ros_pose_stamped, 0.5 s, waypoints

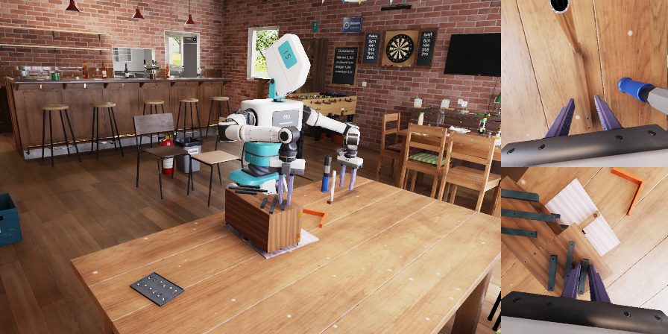R 555 -421 947, 0 0 -100, 79 61 0, 20. L 416 219 827, -1 0 -100, -100 -1 1, 49. Base. Camera 1383 -1339 1457, -71 64 -30, 66 75 4
right_pose: {position: {x: 0.5553, y: -0.4215, z: 0.9469}, orientation: {x: 0.440, y: 0.898, z: 0.001, w: 0.002}}
right_gripper: {position: 0.0199}
left_pose: {position: {x: 0.4164, y: 0.2193, z: 0.8275}, orientation: {x: 0.709, y: -0.705, z: -0.003, w: 0.002}}
left_gripper: {position: 0.0490}
base: {forward: 0.0000, left: 0.0000, turn_left: 0.000}

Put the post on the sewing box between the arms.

right_pose: {position: {x: 0.5564, y: -0.4217, z: 0.9910}, orientation: {x: 0.440, y: 0.898, z: 0.001, w: 0.002}}
right_gripper: {position: 0.0229}
left_pose: {position: {x: 0.4165, y: 0.2193, z: 0.8274}, orientation: {x: 0.709, y: -0.705, z: -0.003, w: 0.002}}
base: {forward: 0.0001, left: -0.0001, turn_left: 0.000}
